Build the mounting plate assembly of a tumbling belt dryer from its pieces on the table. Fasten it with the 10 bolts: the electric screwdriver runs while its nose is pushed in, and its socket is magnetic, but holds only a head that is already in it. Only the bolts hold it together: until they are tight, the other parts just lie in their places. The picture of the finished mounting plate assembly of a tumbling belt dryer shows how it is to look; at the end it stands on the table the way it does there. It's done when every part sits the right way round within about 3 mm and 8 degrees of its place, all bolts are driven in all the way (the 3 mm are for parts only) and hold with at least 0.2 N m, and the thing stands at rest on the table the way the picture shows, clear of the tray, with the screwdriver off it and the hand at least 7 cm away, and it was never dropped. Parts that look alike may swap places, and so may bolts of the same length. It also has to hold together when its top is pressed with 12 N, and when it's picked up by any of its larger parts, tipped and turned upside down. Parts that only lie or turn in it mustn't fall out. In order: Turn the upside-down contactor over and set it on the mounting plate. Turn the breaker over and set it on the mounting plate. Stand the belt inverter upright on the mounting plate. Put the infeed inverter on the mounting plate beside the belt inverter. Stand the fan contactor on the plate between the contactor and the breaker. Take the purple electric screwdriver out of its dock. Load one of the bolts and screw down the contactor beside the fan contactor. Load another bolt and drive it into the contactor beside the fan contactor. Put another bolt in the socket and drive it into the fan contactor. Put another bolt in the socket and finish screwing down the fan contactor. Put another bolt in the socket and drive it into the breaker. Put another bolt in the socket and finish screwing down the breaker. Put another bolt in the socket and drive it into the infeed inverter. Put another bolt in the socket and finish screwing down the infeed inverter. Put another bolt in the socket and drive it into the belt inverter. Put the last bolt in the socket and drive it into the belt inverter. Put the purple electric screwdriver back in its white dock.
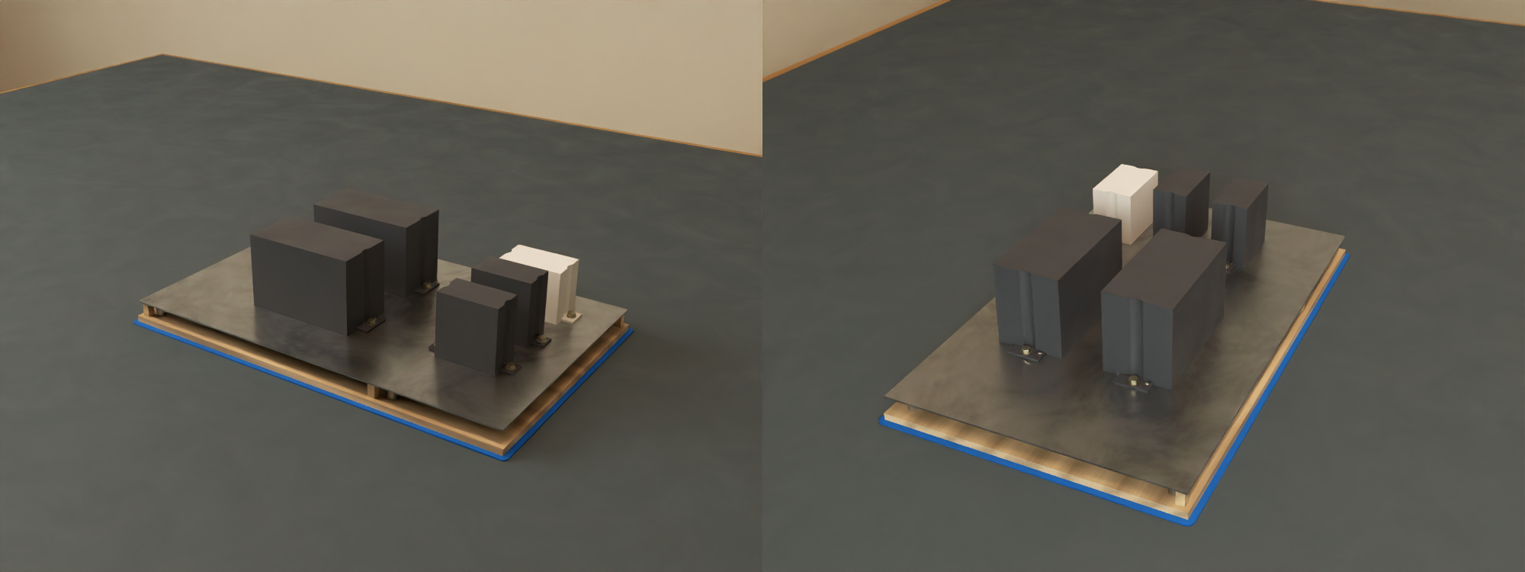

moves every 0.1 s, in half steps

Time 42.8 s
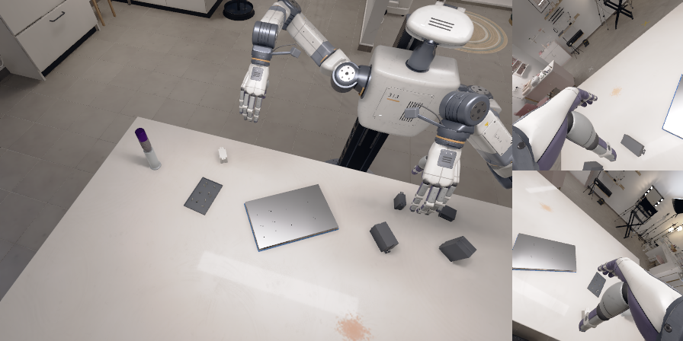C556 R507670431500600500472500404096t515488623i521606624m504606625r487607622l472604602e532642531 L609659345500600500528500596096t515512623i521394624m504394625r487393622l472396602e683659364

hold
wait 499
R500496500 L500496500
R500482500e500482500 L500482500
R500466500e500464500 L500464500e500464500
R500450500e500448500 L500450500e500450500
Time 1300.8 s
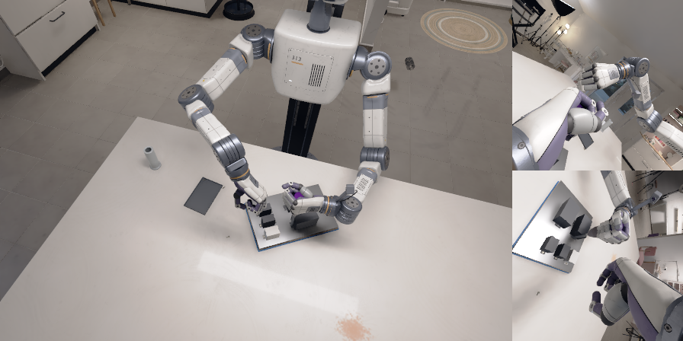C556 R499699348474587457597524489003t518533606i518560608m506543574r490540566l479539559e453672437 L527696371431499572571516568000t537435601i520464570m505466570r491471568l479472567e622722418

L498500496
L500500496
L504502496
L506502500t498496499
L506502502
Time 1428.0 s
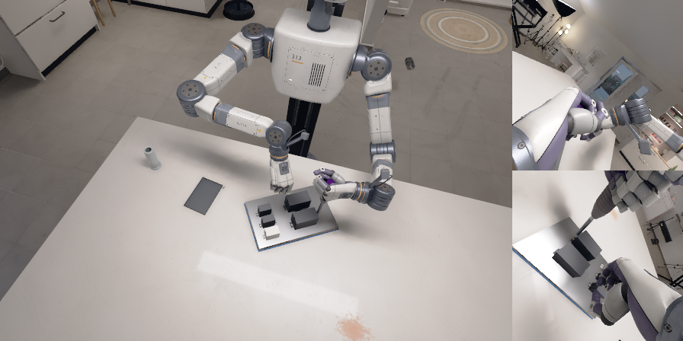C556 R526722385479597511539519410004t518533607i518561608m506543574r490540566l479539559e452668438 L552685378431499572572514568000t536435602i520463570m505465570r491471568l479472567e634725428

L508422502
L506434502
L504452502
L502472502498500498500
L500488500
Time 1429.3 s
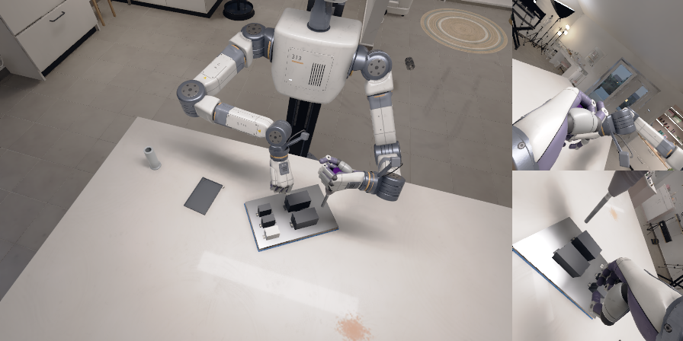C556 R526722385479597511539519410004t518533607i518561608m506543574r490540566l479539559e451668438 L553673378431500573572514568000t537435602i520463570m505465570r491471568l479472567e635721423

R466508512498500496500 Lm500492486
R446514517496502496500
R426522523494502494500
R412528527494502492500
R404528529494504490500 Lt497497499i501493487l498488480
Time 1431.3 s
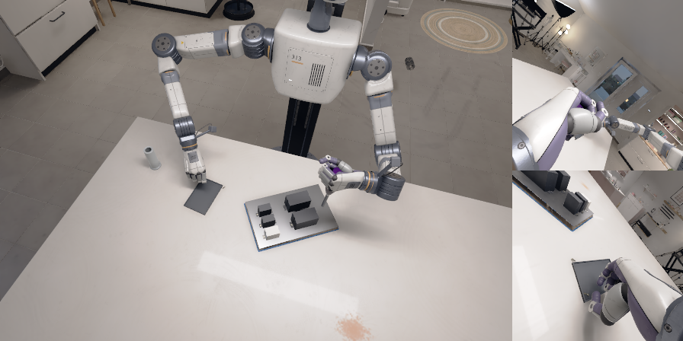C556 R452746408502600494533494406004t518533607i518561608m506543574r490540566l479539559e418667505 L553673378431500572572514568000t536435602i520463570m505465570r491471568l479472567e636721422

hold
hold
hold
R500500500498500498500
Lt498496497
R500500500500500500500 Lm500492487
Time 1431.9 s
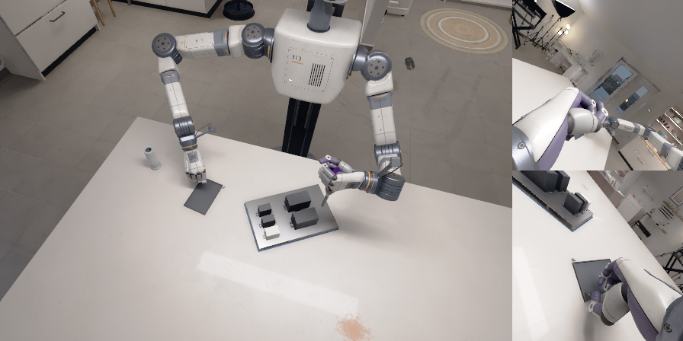C556 R452747408503600494533493406004t518533607i518561608m506543574r490540566l479539559e418667505 L553673378431500572572514568000t536435602i520463570m505465570r491471568l479472567e636721422

Ll499487479
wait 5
Lr498487482
Lt498497499
hold
hold
R500506502 Ll498488480
R500514502
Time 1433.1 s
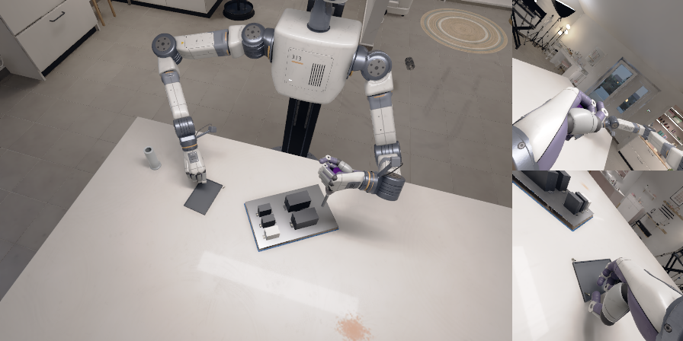C556 R452747408503600494533493406004t518533607i518561608m506543574r490540566l479539559e419667505 L553673378431500572572514568000t536435602i520463570m506465570r491471568l479472567e636721422

R500522500 Li501493486
R500524498
R500524498
R500520500
R500510500
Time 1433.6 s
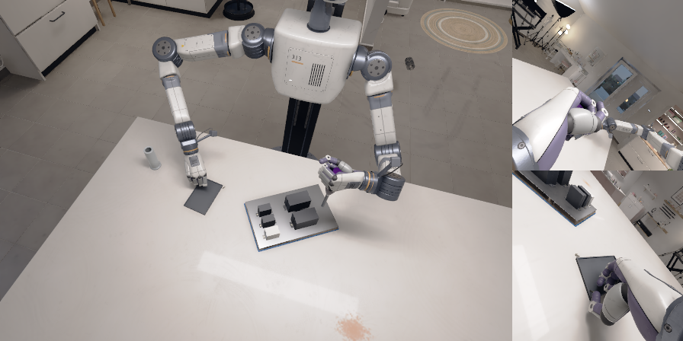C556 R452753408503600494533493406004t518533607i518561608m506543574r490540566l479539559e419669503 L553673378431500572572514568000t536435602i520463570m506465570r491471568l479472567e636721422

hold
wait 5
R500502500 Lt498496498
Ll499487480
R500502502
R500502502
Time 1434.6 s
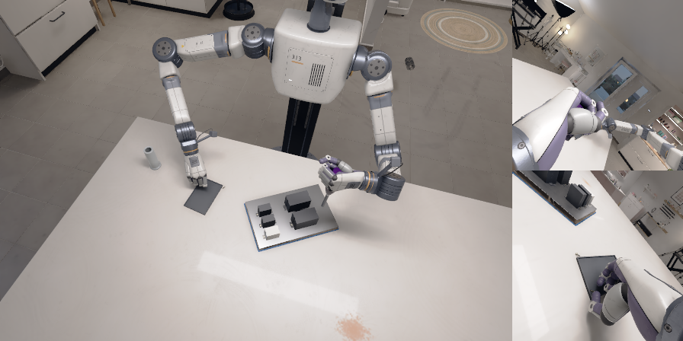C556 R452753408503600494533493406004t518533607i518561608m506543574r490540566l479539559e419670503 L553673378431500572572514568000t536435602i520463570m506465570r491471568l479472567e636721422

R500504502 Lr499487482
hold
hold
R500500500
hold
Rt499500500
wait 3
Ll498488480
hold
R500498500 Lt498496497
hold
R502498494
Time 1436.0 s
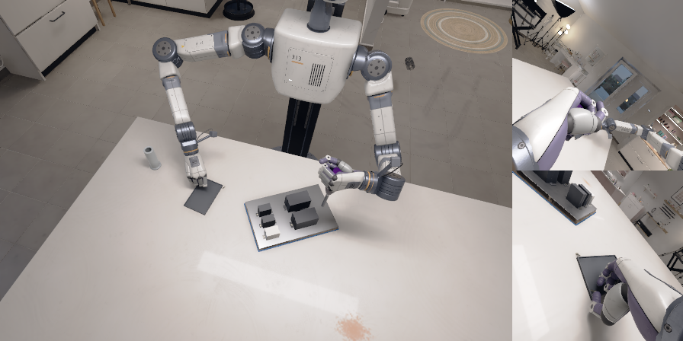C556 R452753408503600494533493406004t517533606i518561608m506543574r490540566l479539559e419670503 L553673378431500572572514568000t536434601i520463570m506465570r491471568l479472567e636721422

R504498490
R504498486 Ll499487480
R504498486
R504500488
R504498490 Lt498497499
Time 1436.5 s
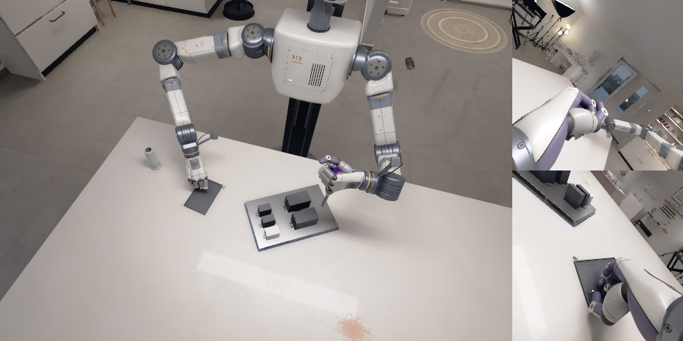C556 R453753405503600494533493406004t517533606i518561608m506543574r490540566l479539559e419671500 L553673378431500572572514568000t536434601i520463570m506465570r491471568l479472567e636721422

R502492492
R502482494 Li502493487l498488480
R500476496
R500472500
R500472500
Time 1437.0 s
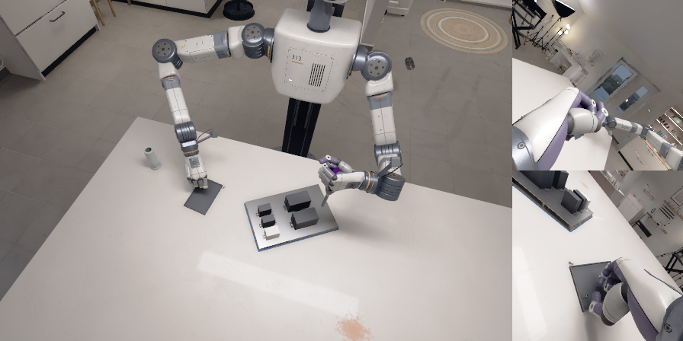C556 R453748403503600494533493406004t517533606i518561608m506543574r490540566l479539559e419670500 L553673378431500572572514568000t536435602i520463570m506465570r491471568l479472567e636721422

R500478500
R498488500
hold
hold
Li501493487
hold
hold
hold
Ll499487480
hold
Lt498497498
hold
hold
hold
hold
hold
Lm499492486
Ll498488480
hold
hold
hold
Lm500492486
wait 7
Ll499487480
hold
hold
hold
hold
Lm500492487
hold
hold
hold
hold
hold
Ll498488480
Lr498487481
hold
hold
hold
hold
Lm501492486
hold
hold
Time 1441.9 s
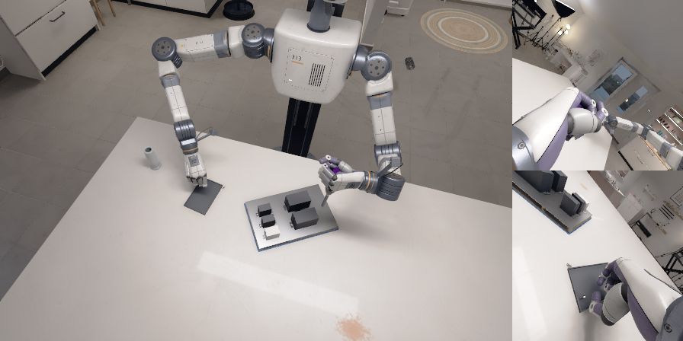C556 R453746403503600494533493406004t517533606i518561608m506543574r490540566l479539559e419669501 L553673378431500572572514568000t536435602i520463570m506465570r491471567l479472567e636721422

Lr499487482l499487481
hold
Lm500492487
hold
Lt498497499
Ll498488480
hold
Lm499492487
hold
hold
hold
Li501493486r498487482
hold
Lt498496498
hold
Lm500492487
hold
hold
hold
Lt498496497
hold
hold
Lr499487482
Ll499487480
hold
hold
Li502493487
Lm501492487
Lr499487483
Lt498497499
Lm500492487
hold
hold
hold
hold
Ll498488480
hold
Lm499492487
Li501493487
hold
Lr498487483
hold
Lt498497498
Lm500492487
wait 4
R500500502500496500500
R502500502500490502500
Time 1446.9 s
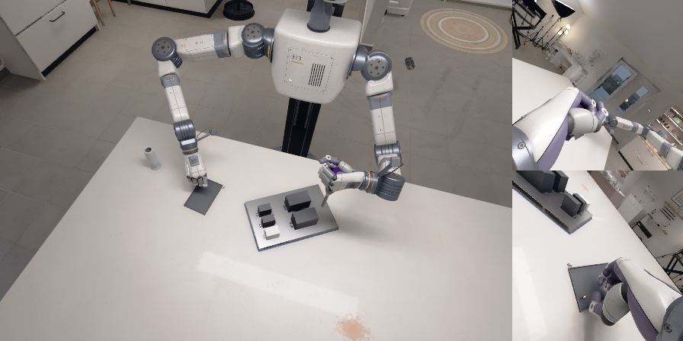C556 R453746404503600494534493406004t517533606i518561608m506543574r490540566l479539559e419669501 L553673378431500572572514568000t536435602i520463570m505465570r491471568l479472567e636721422

R502498506500480504500
R504498508500468506500
R502500510500458510500
R504500512500450510500 Lr499487482
R504500512502448512500
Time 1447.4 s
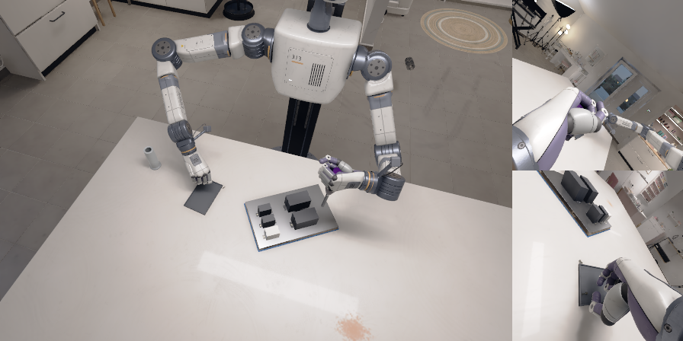C556 R454746406498600494563497423004t517533606i518561608m506543574r490540566l479539559e419669500 L553673378431500572572514568000t536435602i520463570m505465570r491471568l479472567e636721422

R506502512502450510500
R504506510500458508500
R504510508500468506500 Lt498496498
R500512504500478506500 Ll499487480
R500512504500488504500
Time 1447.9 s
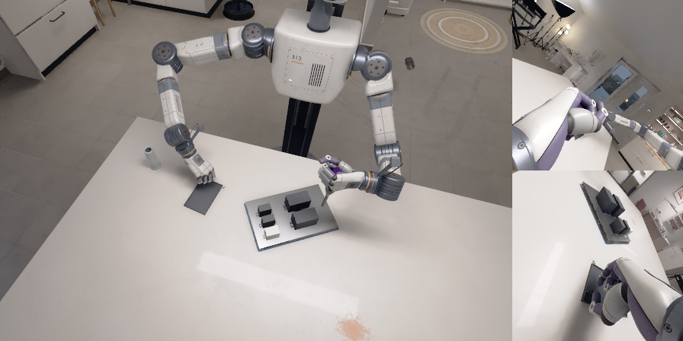C556 R454748408493599493583502445004t517533606i518561608m506543574r490540566l479539559e419671497 L553673378431500572572514568000t536435602i520463570m505465570r491471568l479472567e636721422

R500508502
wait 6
Lt498497498
Ll498488480
hold
Lm501492487
hold
hold
Lm500492487
hold
hold
hold
Rt501499500i500502500
R500506502 L492498500
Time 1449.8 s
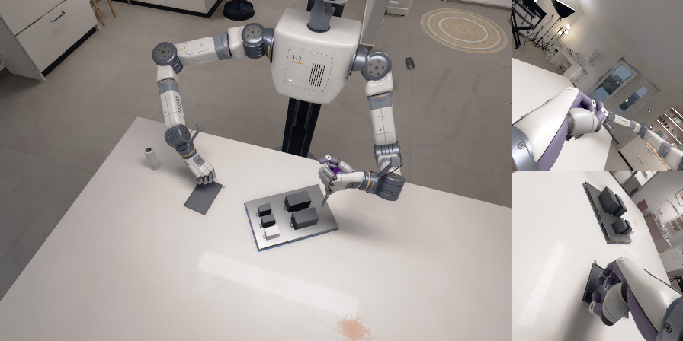C556 R454749408493599493584502445005t517533606i518562608m506543574r490540566l479539559e420671496 L553673378431500572572514568000t536435601i520463570m506465570r491471568l479472567e636721422

R500514502t500499500 L480498500r498487482
R498522500e502502490 L456498499
R498526500 L434500499m499492487
R500524498500498500500 L418498497
R502522500 L408496495
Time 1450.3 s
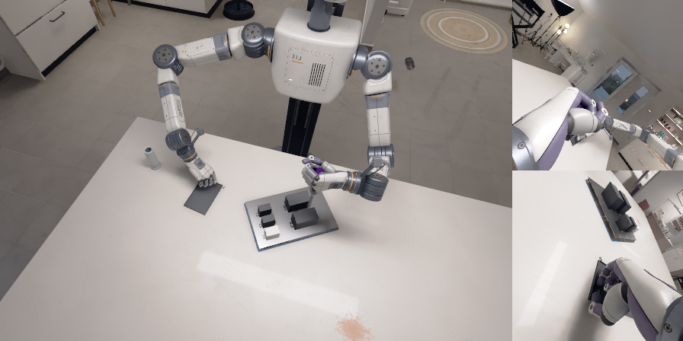C556 R454754408493599493584502446006t517532606i518562608m506543574r490540566l479539559e420672495 L538673378431500573572514568000t536435601i520463570m505465570r491471568l479472567e628721419

R500514498500500500500 L408496495
R500512502 L408498495
R498512502 L408498495t498497499m500492487
L406496491
Rt501498502i499500501 L406498493e446484475
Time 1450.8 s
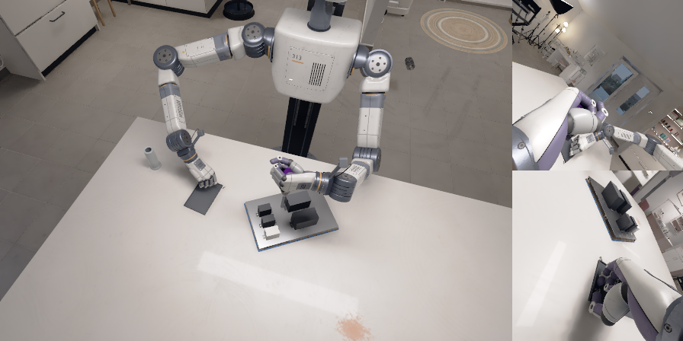C556 R455755407493599493584502446005t517533605i518562607m506543574r490540566l479539559e420673494 L514672377432500573572514568000t536435602i520463570m505465570r491471568l479472567e612718414

L406498495l499487479e464472468
L408498497e479460460
L410498495e477454460
Ri499501501 L414500495500498498500
Rt501497503 L420498495
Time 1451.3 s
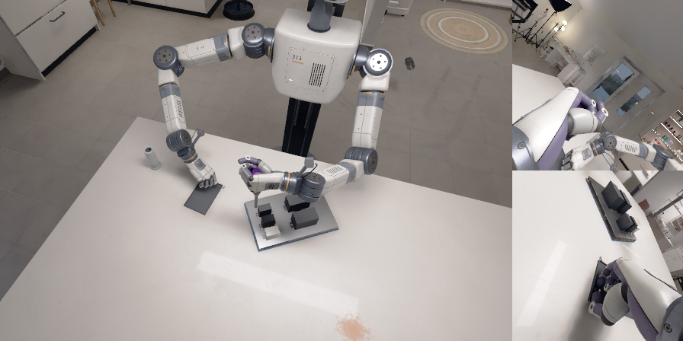C556 R455755407492599493584502446005t517533605i518561607m506543574r490540566l479539559e420673494 L492672376432500573572514568000t536435602i520463570m505465570r491471567l479472567e602710406

L438498495
L458498495
Ri499501501 L480500496
L492500498r499487483l498487480
Rt500496503
Ri499502501 Lt498496498
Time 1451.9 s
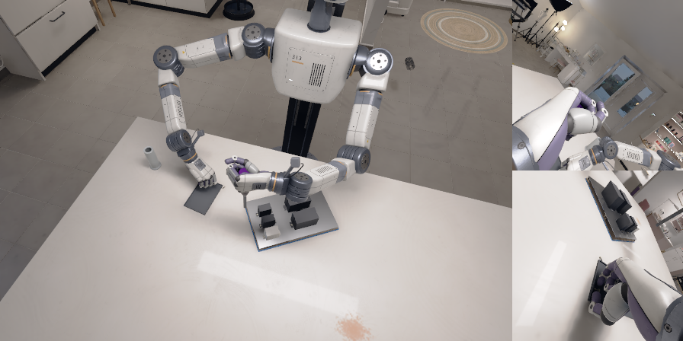C556 R455754407492599493584503446005t518533606i518562608m506543574r490540566l479539559e420673494 L485671376431500573572514568000t536435602i520463570m505465570r491470568l479472567e594708405

hold
Rt500496503 L498500498
R498512504i499501501
R498508504t500496504
R498506504502500500500
R498504504504500504500i499501501
R498504504504500506500t501495503
R498508504t501495502 Lt498496497
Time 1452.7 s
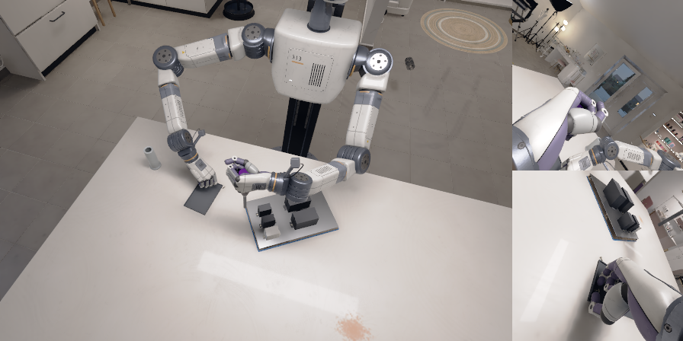C556 R455754407490599495584506446006t518532608i518563608m506543574r490540566l479539559e420673493 L484672376431500573572513568000t536435602i520463570m505465570r491470568l479472567e594708405

R498510504502500502500t501495501
R498512504 Lm501492487
R496514504t500496501
Rt500497501
Rt500497501 Lm500492487
Rt500498501
Rt500498500
R496512506t500501499i500498500 Lt498497499
Rt500504498i501496499m500500497r500500497l500500497
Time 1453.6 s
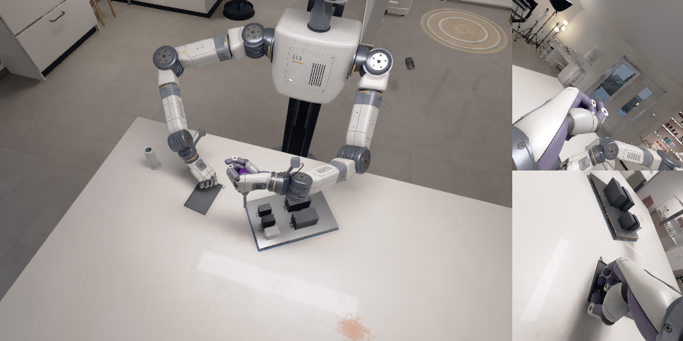C556 R455754407489599495584506446007t518531606i518562607m506543574r490540566l479539559e420673493 L485672376431500573572514568000t536434601i520463570m506465570r491470568l479472567e594708405

Rt500505498i501495498
Rm500500497r500500497l501500497
Rt500504499i500497500m500500497r500500497l501501498
Ri500497500m500500497l501501498
Rt500503500m500500497r500500497l500500498 Lm499492487
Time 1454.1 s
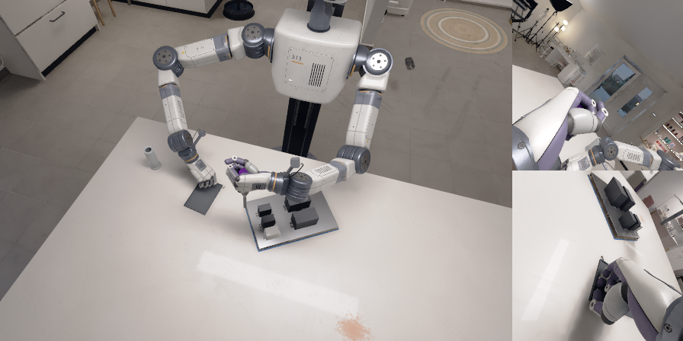C556 R455755408489599495584506446000t518537604i519556604m506543569r490540561l479540555e420673493 L484672376431500573572513568000t536435602i520463570m506465570r491470568l479472567e594708405

Ri500498501m500500497l500500498
Rt500503499i500498501m500500497r500501497l500500498
Ri500498501m500500497l500501498
Rt500503499i500498501m500501498r500501498 Lr498487482
R496506504i500498501m500501498r500501498l500501499
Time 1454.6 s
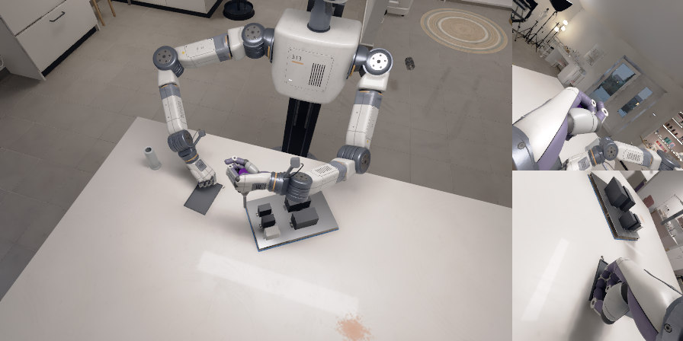C556 R455755408489599495584506446000t518539604i519553604m506543564r490541558l479541552e420673493 L484672376431500573572513568000t536435602i520463570m505465570r491470568l479472567e594708405

Ri500498501m500501499l500501499
Rt501503499i500498501m500501499r500501499
R498504502r500501499
Rt501504499i500498501 Lm500492487
Lr499487482
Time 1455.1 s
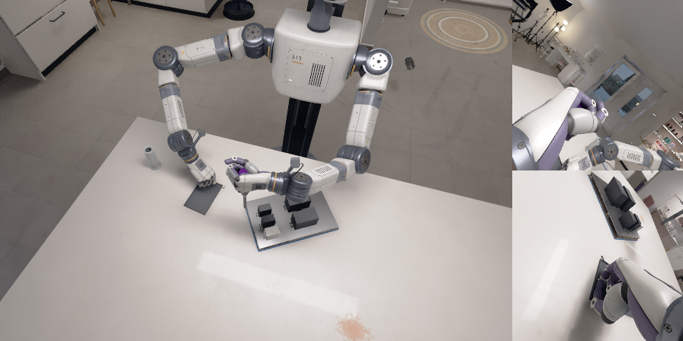C556 R454755408489599495584507446000t518540605i520552604m506545563r490543556l478542551e420673493 L484672376431500573572513568000t536435602i520463570m505465570r491471567l479472567e594708405

R498504500
Ri500498500
R498502500 Lt498497498
R498500502
R498498502i500497500
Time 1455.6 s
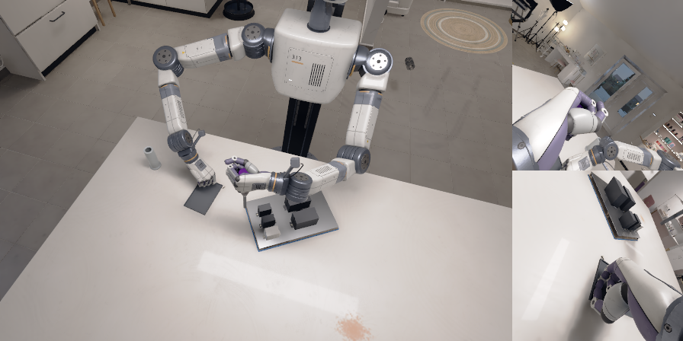C556 R454755408489599496584507446000t518540605i520552605m506545563r490543556l478542551e420673493 L484672376431500573572513568000t536435602i520463570m505465570r491471567l479472567e594708405

R498496502
R500494500t500505498
R500494500
Rt501505498i501496499
R500500500
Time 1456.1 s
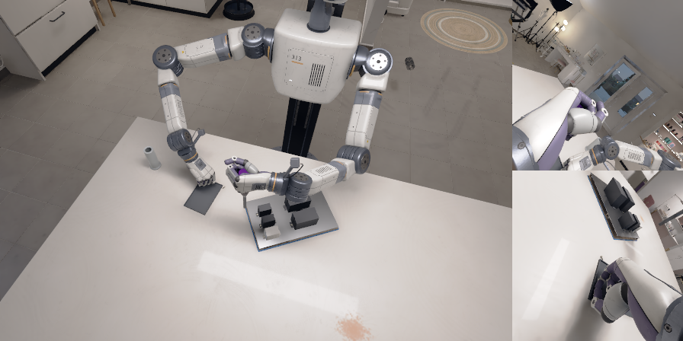C556 R454754408489599496584507446000t517541605i519551606m506545563r490543556l478542551e420672494 L484672376431500573572513568000t536435602i520463570m505465570r491471567l479472567e594708405

hold
Rt501506497
Ri500496498 Ll498487481
Lm501492488
hold
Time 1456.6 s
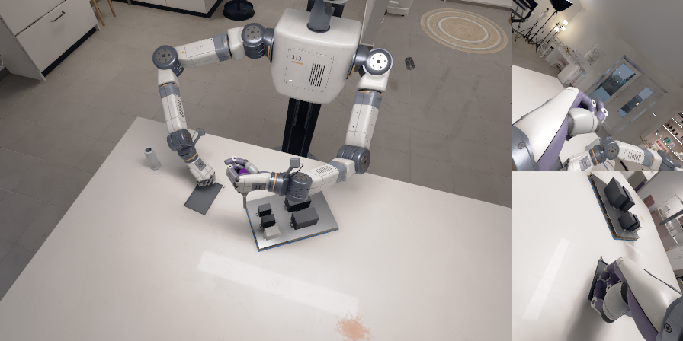C556 R454754408489599496584507446000t517541606i519551607m506545563r490543556l478542551e420672493 L484672376431500573572513568000t536435602i520463570m506465570r491470568l479472567e594708405

hold
R500496502t501505498 Li501493486
R500488502t501504498i501497499
R500480502 Lm500492487
R500476500t500503498i500498499m500500501r500500501
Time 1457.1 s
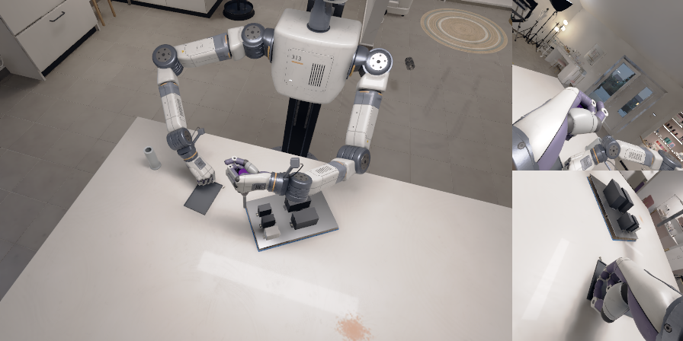C556 R454752408489599495584507446000t518541606i520551607m506545563r490543556l478542551e420672494 L484672376431500573572513568000t536435602i520463570m506465570r491470568l479472567e594708405

R500480500m500500502l500500501
Rr500500501l500499501
Rt501503499m500500502r500500501l501499502 Lm499492487
Rr500500501
Rm500500502r500499501
Rr500499501 Ll499488480
hold
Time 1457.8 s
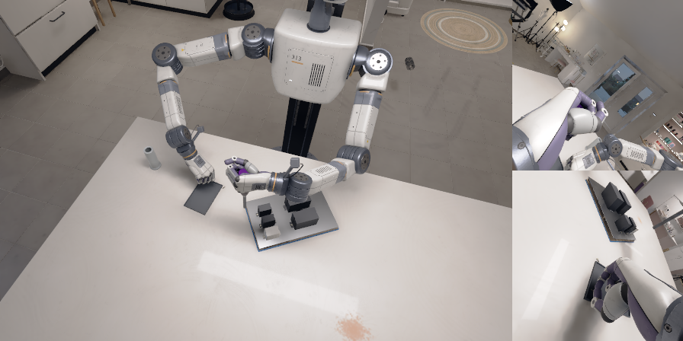C556 R454750408489599496584507446000t517540606i519551607m506545566r490541559l479541553e420671495 L484672376431500573572513568000t536435602i520463570m505465570r491470567l479472567e594708405

Rl500500501
hold
Rr499500501 Lm500492487
Rm500499501 Li501493487
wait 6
Ll498488480
R500494500t500502499i500499500
R500486500t500498499i499503500m500500502r500500502l501499502
R500474500t500494500i499507500r501498504l500499504
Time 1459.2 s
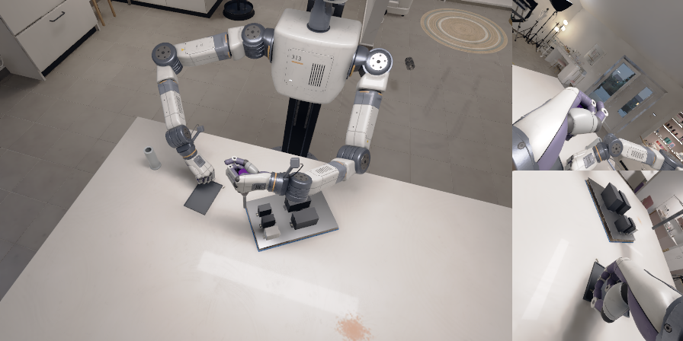C556 R454748408489599496584507446000t517540606i519552607m506543568r490541560l479540555e420670495 L484672376431500573572513568000t536435602i520463570m505465570r491470567l479472567e594708405

R500464500t500494500i499508500m500498504l500500503
R502462500m500499504r500499503l500500502
R502468500r500500502l500500502
R500480500t500499500
Rm500501502r500501502
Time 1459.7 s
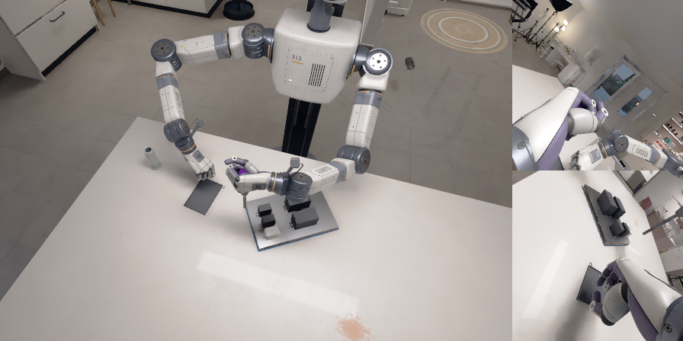C556 R454741408489599495584507446003t517534606i518560608m506542572r490540565l478540559e419668497 L484672376431500573572513568000t536435602i520463570m505465570r491470567l479472567e594708405

Rl500499501
Ll499487480
hold
hold
hold
hold
Lm501492487
hold
hold
Lm500492487l498488480
hold
hold
hold
Lr498487483
hold
hold
hold
Lm499492487
hold
Li502493487
hold
hold
Lm500492487
hold
hold
Lt498496498i501493487l499488479
hold
hold
hold
Lr499487482
hold
hold
hold
Ll499487480
hold
hold
hold
hold
hold
hold
hold
Ll498488480
Lm501492486
hold
hold
hold
Lm500492487
hold
Ll499487480
hold
hold
hold
Lm499492487
Ll498488480
hold
hold
hold
hold
hold
Lm500492487
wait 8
Ll499487480
hold
hold
hold
Lt497497499
hold
hold
Lr498487483
Lt498496498
hold
hold
hold
Ll498488481
hold
Lt498496497
hold
hold
hold
hold
Lr499487482
hold
hold
hold
hold
Lt499497498
Ll499487480
Lm501492487
hold
hold
Lt498497499m500492487
hold
hold
hold
Ll498488480
hold
hold
Lm499492487
hold
hold
hold
hold
hold
Lt498496498
R500502500
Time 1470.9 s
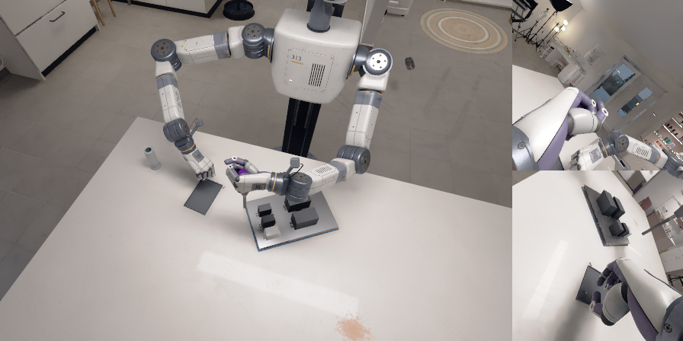C556 R454741408489599496584507446003t517534606i518561608m506543574r490541566l478539560e419668496 L484672376431500573572513568000t536435602i520463570m505465570r491470567l479472567e594708405

R500508500498500498500
R500516500498502498500 Lm500492487
R498524500498504496500
R498528498496504496500
R500528498
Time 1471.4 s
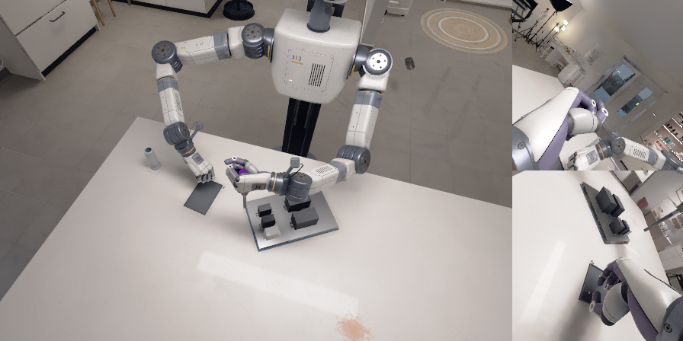C556 R454746407492599494583503444003t517534606i518561608m506543574r490541566l478539560e419670497 L484672376431500573572513568000t536435602i520463570m505465570r491470567l479472567e594708405

R502522500498500498500
R502516500
R500510500
Ll499487480
hold
